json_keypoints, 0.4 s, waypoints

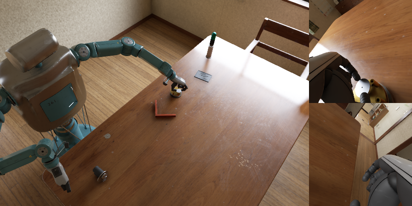R 522 -249 912, 0 0 -100, 94 -35 0, 28, tips 16 17 107, 16 77 108, 6 44 74. L 515 644 797, 3 -4 -100, -73 -68 0, 17, tips 17 -24 107, 17 -69 108, 6 -45 65. Base. Camera 1079 -275 2031, -40 47 -79, 75 66 1
{"right": {"points": [521.7, -249.6, 1032.3, 499.2, -240.9, 912.3, 544.4, -257.6, 912.3], "thumb": [15.8, 17.0, 106.6], "index": [16.0, 76.7, 107.9], "middle": [6.4, 43.7, 73.7]}, "left": {"points": [511.3, 648.4, 916.4, 501.1, 631.4, 796.6, 528.5, 656.9, 796.4], "thumb": [17.2, -24.1, 106.7], "index": [17.4, -68.5, 108.1], "middle": [6.3, -44.5, 64.6]}, "base": [0.0, 0.0, 0.000]}

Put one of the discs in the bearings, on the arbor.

{"right": {"points": [521.7, -249.6, 1032.3, 499.3, -240.9, 912.3, 544.4, -257.6, 912.3], "thumb": [15.0, 16.8, 106.6], "index": [16.0, 76.8, 107.9], "middle": [6.4, 43.7, 73.8]}, "left": {"points": [511.4, 648.6, 914.9, 506.8, 636.8, 795.0, 522.9, 651.9, 795.0], "thumb": [17.2, -28.1, 104.7], "index": [17.4, -63.5, 106.1], "middle": [6.3, -44.6, 64.5]}}
